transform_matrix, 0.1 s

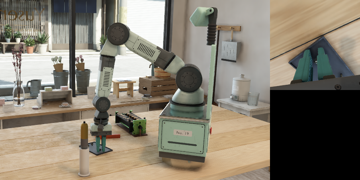R 389 37 20, 0 0 -100, 87 49 0, 15. Camera -153 1513 623, 25 -95 -20, -97 -26 3
matrix: -0.493 0.870 0.004 0.389 0.870 0.493 0.001 0.037 -0.001 0.004 -1.000 0.020; gripper: 0.015

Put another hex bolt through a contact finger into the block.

matrix: -0.493 0.870 0.004 0.389 0.870 0.493 0.001 0.038 -0.001 0.004 -1.000 0.020; gripper: 0.012
